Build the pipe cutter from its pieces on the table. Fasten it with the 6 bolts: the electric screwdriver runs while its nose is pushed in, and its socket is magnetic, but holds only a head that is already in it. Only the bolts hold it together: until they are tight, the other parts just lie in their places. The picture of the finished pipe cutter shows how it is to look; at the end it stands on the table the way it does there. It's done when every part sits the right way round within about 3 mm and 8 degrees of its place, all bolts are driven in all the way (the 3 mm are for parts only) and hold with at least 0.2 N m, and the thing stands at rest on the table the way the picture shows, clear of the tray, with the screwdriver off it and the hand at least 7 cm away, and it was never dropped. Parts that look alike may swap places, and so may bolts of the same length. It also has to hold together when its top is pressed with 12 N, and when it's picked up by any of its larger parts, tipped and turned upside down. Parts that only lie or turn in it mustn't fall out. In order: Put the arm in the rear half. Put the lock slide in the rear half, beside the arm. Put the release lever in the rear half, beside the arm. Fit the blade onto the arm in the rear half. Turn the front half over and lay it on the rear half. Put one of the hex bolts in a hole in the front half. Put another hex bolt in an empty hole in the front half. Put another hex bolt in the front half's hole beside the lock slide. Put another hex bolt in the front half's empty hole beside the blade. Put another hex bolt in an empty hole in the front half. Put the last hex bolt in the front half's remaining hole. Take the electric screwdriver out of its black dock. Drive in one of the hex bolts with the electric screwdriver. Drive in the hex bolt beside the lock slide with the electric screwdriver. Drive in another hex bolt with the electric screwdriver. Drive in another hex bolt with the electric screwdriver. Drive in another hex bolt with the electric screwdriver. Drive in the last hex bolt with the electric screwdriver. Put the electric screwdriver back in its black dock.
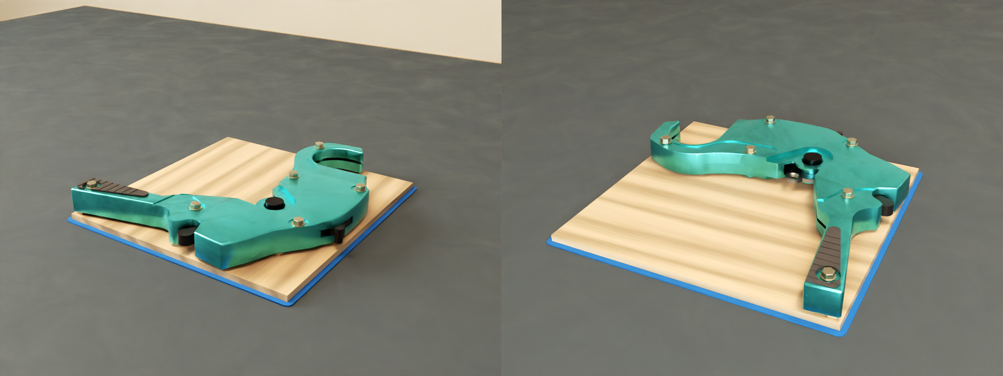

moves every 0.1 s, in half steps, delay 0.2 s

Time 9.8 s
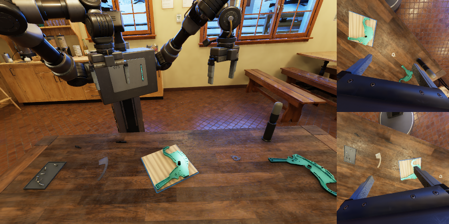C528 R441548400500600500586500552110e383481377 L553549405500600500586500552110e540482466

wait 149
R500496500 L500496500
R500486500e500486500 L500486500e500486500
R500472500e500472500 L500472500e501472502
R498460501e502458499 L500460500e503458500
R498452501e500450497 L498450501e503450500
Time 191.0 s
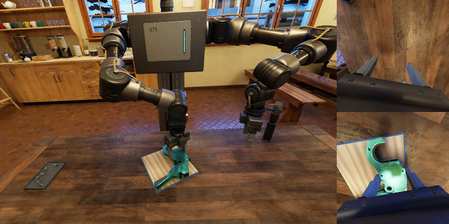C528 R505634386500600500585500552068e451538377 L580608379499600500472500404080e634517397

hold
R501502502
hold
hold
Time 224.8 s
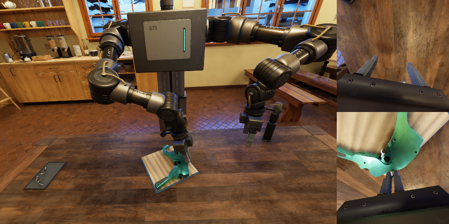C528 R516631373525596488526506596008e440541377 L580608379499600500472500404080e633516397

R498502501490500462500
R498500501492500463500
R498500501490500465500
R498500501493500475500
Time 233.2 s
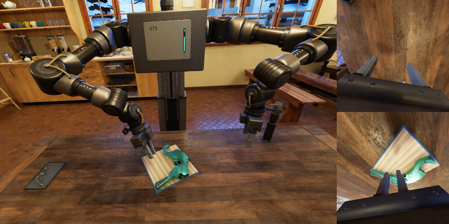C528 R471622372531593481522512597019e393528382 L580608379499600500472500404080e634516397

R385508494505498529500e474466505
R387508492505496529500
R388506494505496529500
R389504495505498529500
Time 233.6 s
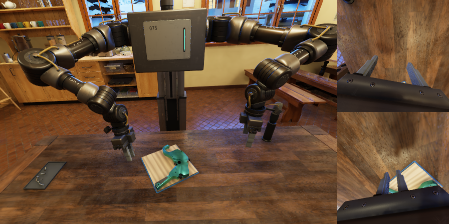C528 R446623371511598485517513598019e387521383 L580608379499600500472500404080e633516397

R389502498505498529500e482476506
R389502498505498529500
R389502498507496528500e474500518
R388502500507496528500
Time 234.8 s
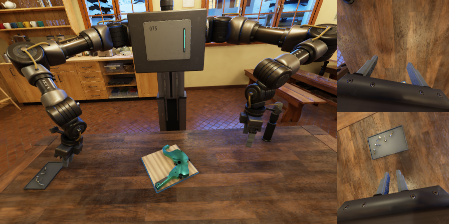C528 R375624367453588496504506600019e373518392 L580608379499600500472500404080e634516397

R394498497508498527500
R405508496507498525504
R426528497505498519500e506546508
R456546499503500510500
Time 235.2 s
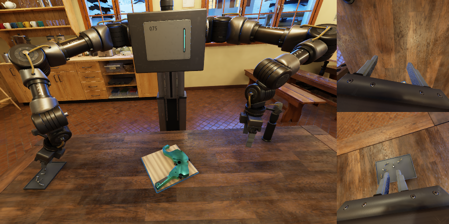C528 R353624366437578501502501600024e373521392 L580608379499600500472500404080e634516397

R480550500501500504500e512554509
R497542500
R501522502
R502504499498500501505
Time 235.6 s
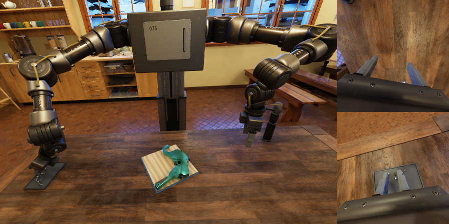C528 R347633366434575502502499600023e375531394 L580608379500600500472500404080e634516397

hold
hold
hold
hold
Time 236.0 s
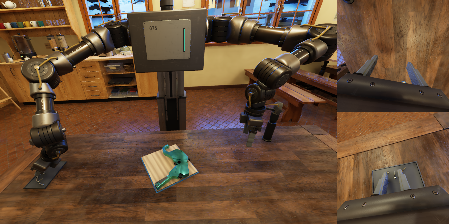C528 R347634366433574502502499600028e376532394 L580608379499600500472500404080e633516397

hold
hold
R500500500500500500503
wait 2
R500500500500500500494
hold
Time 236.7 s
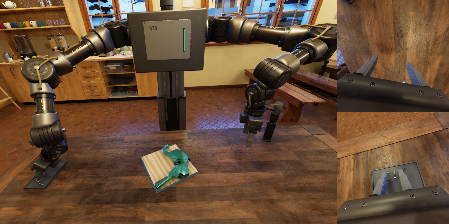C528 R347634366433574502502499600031e376532394 L580608379499600500472500404080e633516397

hold
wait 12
R501502502500500500495
R502504503500504500500
R501506504500506500490
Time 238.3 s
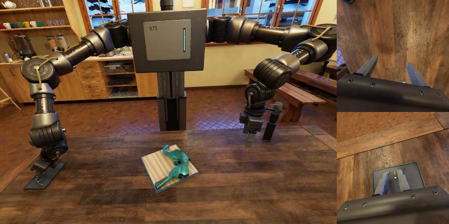C528 R347634366433574502502499600025e376532394 L580608379499600500472500404080e633516397

R501506504500506500500
R501506504500506500500
R501506502
R500508503
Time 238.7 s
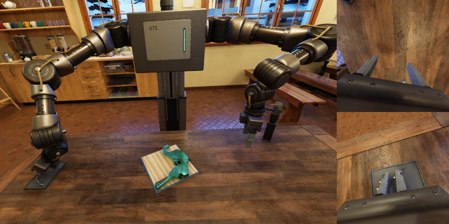C528 R347635367433574504506499600015e377534394 L580608379499600500472500404080e633516397

R498510501
R500510500
hold
hold
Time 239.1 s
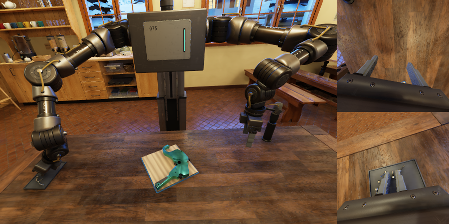C528 R347637367433574505507499600015e378535394 L580608379499600500472500404080e633516397

R500500500500500500484
hold
hold
hold
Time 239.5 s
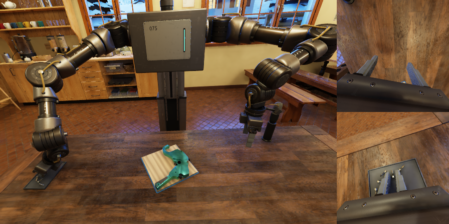C528 R347638367433574505507499600013e379535394 L580608379499600500472500404080e633516397

hold
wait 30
R500490500
R498468501
R505448503
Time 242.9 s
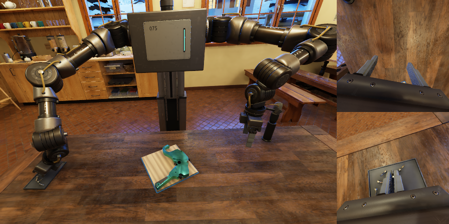C528 R347638367433574505507499600008e378535394 L580608379499600500472500404080e633516397

R525442506501500494500
R552452508500500490500
R580474511500500487500
R602492514501502482500e517482479
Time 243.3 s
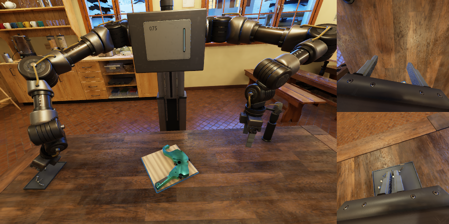C528 R351627368436576505507500600008e373527395 L580608379500600500472500404080e633516397

R611500515502502480500e528480471
R612500513501500479500e531480468
R612502516500500480500
R613502518500500480500e533488471
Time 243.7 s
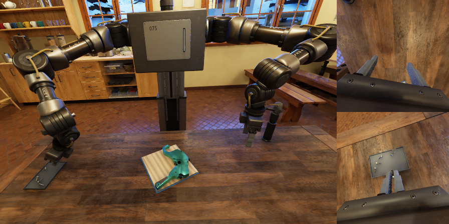C528 R369625370444583505507499600008e376524391 L580608379500600500472500404080e633516397

R612498516501500479500
R610496513501500479500e534492476
R610498513501500479500
R607500513500500480500
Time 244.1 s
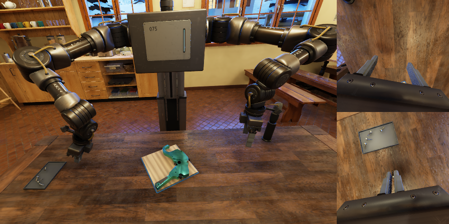C528 R395625374458591505506498600008e384521384 L580608379500600500472500404080e634516397

R605500514500500480500
R605500514500500480500
R606500515500500480500e539508482
R610498513500500480500
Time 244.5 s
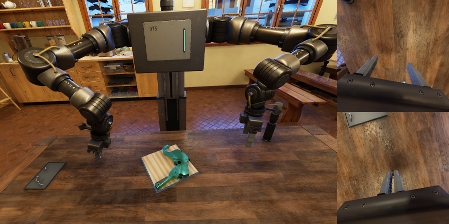C528 R418625377472596504506497600008e391523381 L580608379500600500472500404080e634516397

R610496513500500480500
R611496515500500480500
R612498513500500480500
R611496512500500480500e550514486
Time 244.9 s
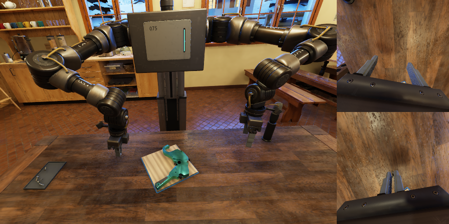C528 R442624381486599504505497600008e401526377 L580608379499600500472500404080e633516397

R610494513500500480500
R611494515500500480500
R610496513498500478500
R608496514498500478500e549518494
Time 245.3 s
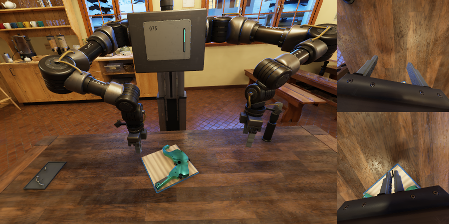C528 R465623384500600504505496600008e412529375 L580608379500600500472500404080e633516397

R606498515500500480500
R605496514500500480500e547532504
R605496514498500478500
R601500515498500481500
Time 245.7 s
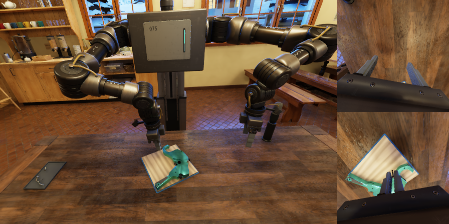C528 R488623387515599504504496600008e423534375 L580608379500600500472500404080e634516397

R580508514499500486500
R555516508499500488500
R527528505
R507530502
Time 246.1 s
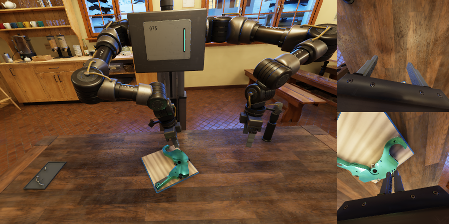C528 R508624390527596503504496600008e432541377 L580608379499600500472500404080e633516397

R500518503
hold
hold
hold
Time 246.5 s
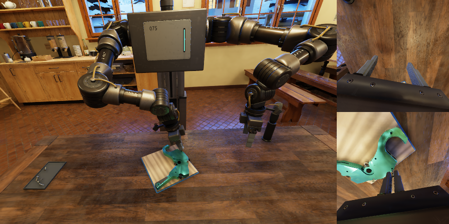C528 R510628391528596503504496600008e432544378 L580608379500600500472500404080e633516397

hold
hold
hold
hold
R500500500
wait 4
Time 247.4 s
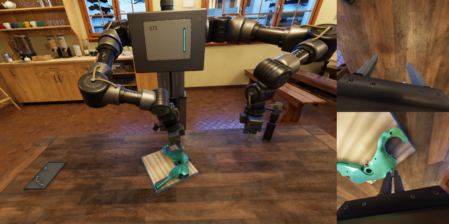C528 R510628391528596503504496600008e432544378 L580608379499600500472500404080e633516397

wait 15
R500502500498500501500
R500502500496498501500
R501504502494498499500
R501504502494498499500
R498504501496498501500
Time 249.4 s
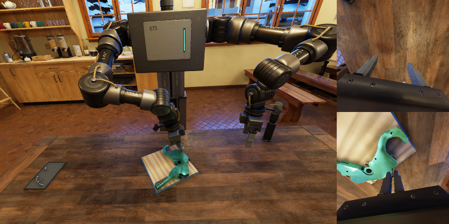C528 R510629391528596501503499600008e433544378 L580608379499600500472500404080e633516397

R500504500
R500506500
hold
R500504500
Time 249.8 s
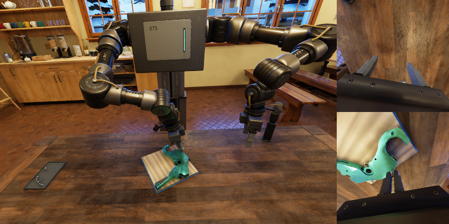C528 R510630391528596499502500600008e433545379 L580608379499600500472500404080e633516397

hold
hold
R501500502
R503502500
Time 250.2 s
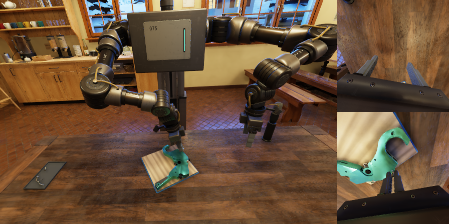C528 R510631391528596499502501600008e433545379 L580608379499600500472500404080e633516397

R503502500499500498500
R501502502499500486500
R498502501501500472500
R498502501499500463500e404530530
